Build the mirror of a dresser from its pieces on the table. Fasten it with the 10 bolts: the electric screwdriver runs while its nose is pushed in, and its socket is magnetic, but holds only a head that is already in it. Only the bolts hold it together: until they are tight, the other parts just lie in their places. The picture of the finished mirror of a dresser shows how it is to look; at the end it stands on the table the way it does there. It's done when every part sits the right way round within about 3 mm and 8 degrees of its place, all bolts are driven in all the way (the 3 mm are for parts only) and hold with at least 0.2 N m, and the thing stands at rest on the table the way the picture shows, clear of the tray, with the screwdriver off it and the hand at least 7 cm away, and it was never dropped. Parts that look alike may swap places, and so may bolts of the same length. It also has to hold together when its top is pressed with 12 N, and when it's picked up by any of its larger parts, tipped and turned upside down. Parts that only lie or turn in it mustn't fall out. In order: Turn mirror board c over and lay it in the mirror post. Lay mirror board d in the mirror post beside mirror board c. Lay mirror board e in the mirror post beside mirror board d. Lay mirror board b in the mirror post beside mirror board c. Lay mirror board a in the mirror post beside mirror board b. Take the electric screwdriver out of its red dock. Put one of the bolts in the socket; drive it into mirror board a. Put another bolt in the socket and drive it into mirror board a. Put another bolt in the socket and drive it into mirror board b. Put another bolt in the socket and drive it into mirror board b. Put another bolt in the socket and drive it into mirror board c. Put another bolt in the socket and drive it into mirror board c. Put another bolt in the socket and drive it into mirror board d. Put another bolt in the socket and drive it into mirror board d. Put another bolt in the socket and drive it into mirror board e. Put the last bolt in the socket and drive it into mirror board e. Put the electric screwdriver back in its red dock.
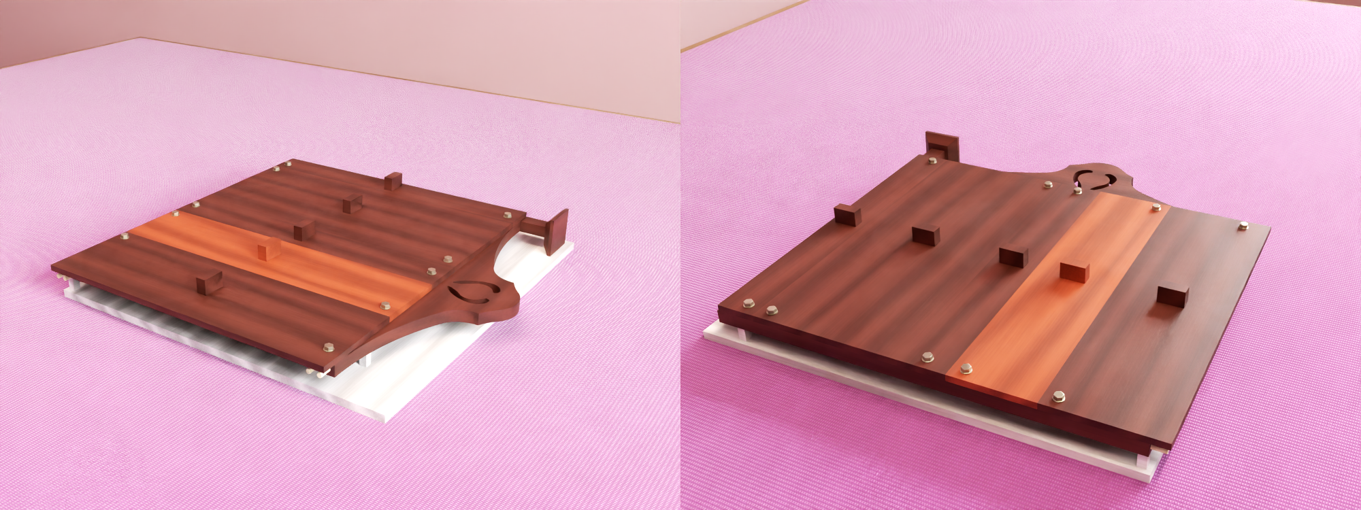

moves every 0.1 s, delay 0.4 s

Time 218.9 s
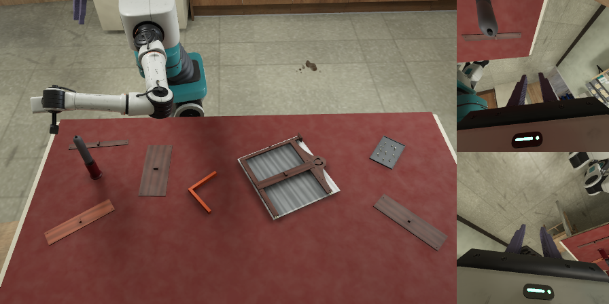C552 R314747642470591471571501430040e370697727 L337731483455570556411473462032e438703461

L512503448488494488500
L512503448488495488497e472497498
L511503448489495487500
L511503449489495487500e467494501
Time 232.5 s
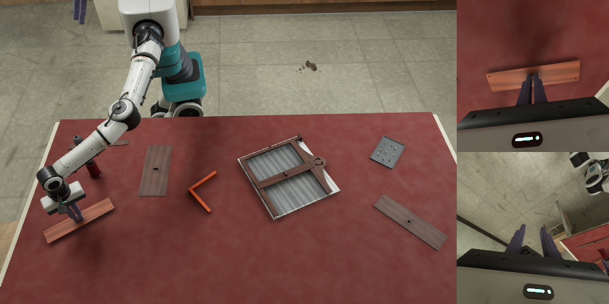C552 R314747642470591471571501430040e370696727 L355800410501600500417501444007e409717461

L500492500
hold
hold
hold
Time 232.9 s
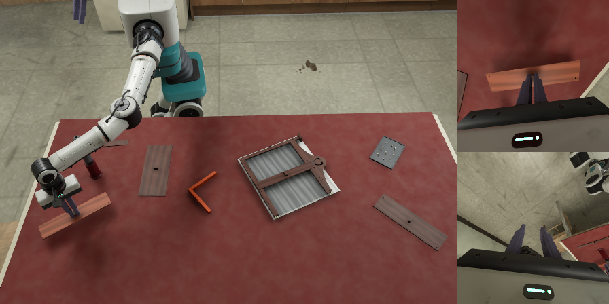C552 R314747642470591471571501430040e370696727 L355789410501600500417500444007e411714460

hold
hold
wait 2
B498500498
R501500503500501500500 L494500503500501500500 B489500488
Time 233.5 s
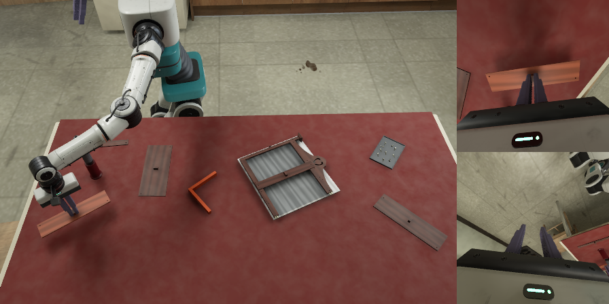C552 R314747642470591471571501430040e370696727 L355787410501600500417501443007e411713460

R505500511500503500500 L482499508500503500500 B474501472
R510499520500505501500 L469498514500505500500 B460502457
R513498523500505501500 L466498518499505501500e474501506 B454502450
R509499516500504500500 L476499515499504500500 B458501454
R501501503500501499500 L495500503500501500500 B470501467
R492501489500497499500 L515502488500497500500 B486500485
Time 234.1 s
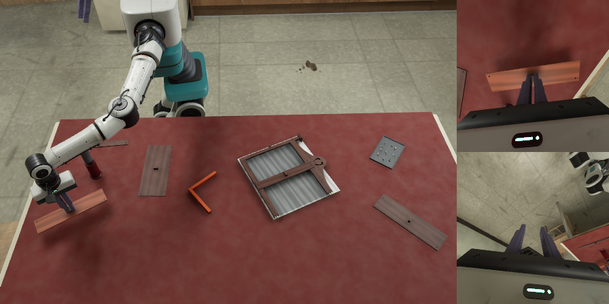C552 R319747646469591472568501427040e382697730 L351788413501600501415501447007e408714462

R486501480501495499500 L529503477500495501500 B495500498
R486501480501495500500 L530502478501495501500 B492500502
R492500487500496500500 L522499486501496500500 B483500501
R499499495 L512498494 B473500500
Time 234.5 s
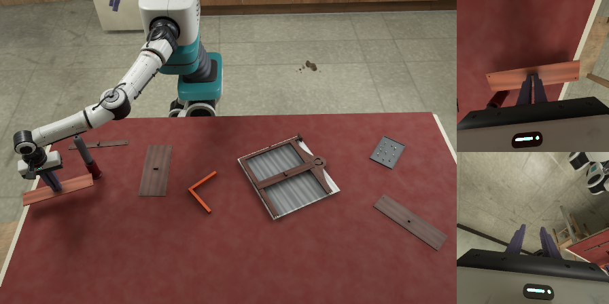C552 R350746669463590479552501415040e426700738 L334787434501600500406501465007e400714470

B465500500
L501499500 B458500499
R500499500 B452500499
L501499500 B447500500
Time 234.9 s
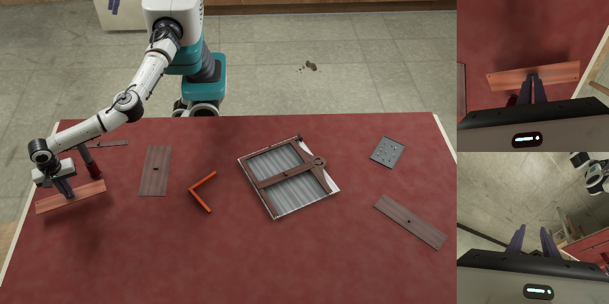C552 R351747662465591477557501418040e421696736 L349788427500600500409500459007e414712466

B442500500
B438500500
B435500500
R501500500 B433500500
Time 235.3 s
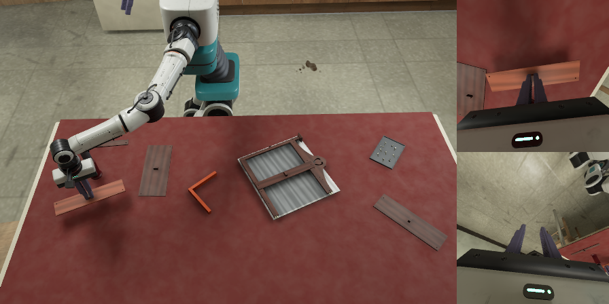C552 R369747662465591477557501418040e439696735 L368787426501600500409501459007e432712466

B431500500
B431500500
B431500500
B433500500
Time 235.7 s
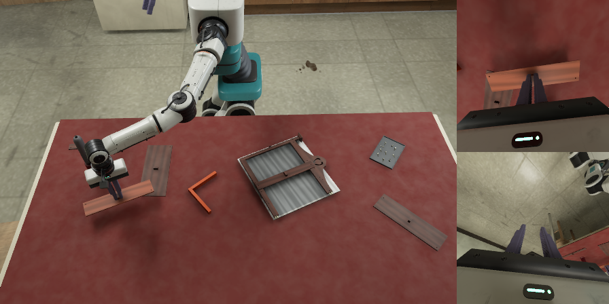C552 R396747661465591477557501418040e466696735 L395787426501600500409500459007e459712465

B435500500
B438500500
B442500500
B447500500
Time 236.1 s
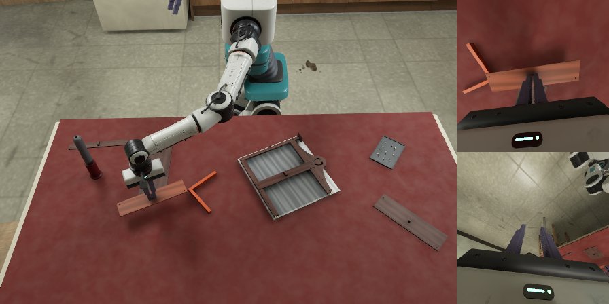C552 R428747661465591477557501418040e497696735 L426787425500600500409500459007e490712465

B453500500
B459500500
B466500500
B473500500
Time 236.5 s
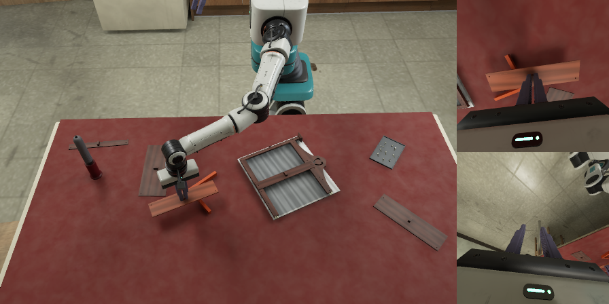C552 R455747660465591477557501418040e525696734 L454787425500600500409500459007e518712464

B481500500
B489500500
B495500502
R497500497500499500500 L504500497500499500500 B492500511
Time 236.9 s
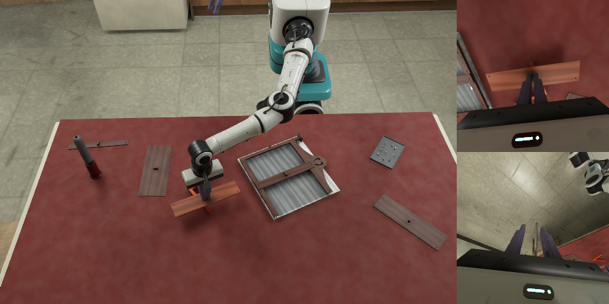C552 R474747660465591477557501418040e544696734 L473787425500600500409500459007e537712464

R494500491500497500500 L515500491500497500500 B482500526
R493499482500496500500 L531500483500495500500 B470499541
R492498477500495501500 L539500481501494501500 B460498554
R492499478500494501500 L538499484501495501500 B454498562
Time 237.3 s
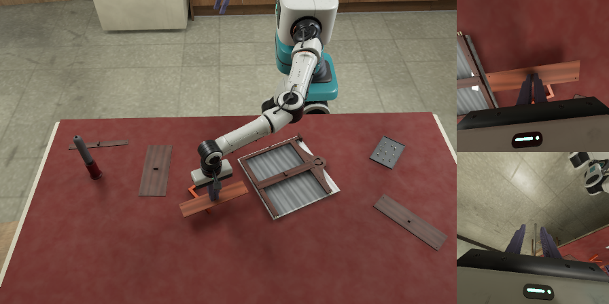C552 R480747660465591477558501418040e549696734 L479787424500600500409500459007e543712464

R494500481500495500500 L532498489500496500500 B451497567
R496500487500497500500 L522499494500497500500 B451497568
R498499494 L511500498500498500500 B453497564
R500499502 L498500501500500499500 B459498556
